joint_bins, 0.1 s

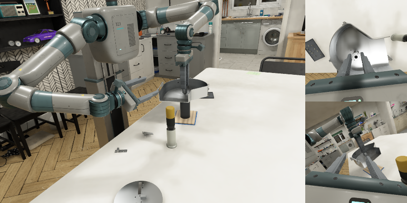R joints -8 68 -14 119 -26 48 116, 420 -230 245, 18 98 -4, 80 -16 -58, 76. L joints 98 12 -106 109 -86 75 102, 496 -24 190, -1 2 -100, 12 -99 -2, 34. Torso joints 735. Base. Camera 925 -927 563, -52 74 -42, 83 55 -8

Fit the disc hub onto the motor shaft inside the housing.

128 128 128 128 128 128 128 152 128 128 128 128 128 128 128 0 128 128 128 128
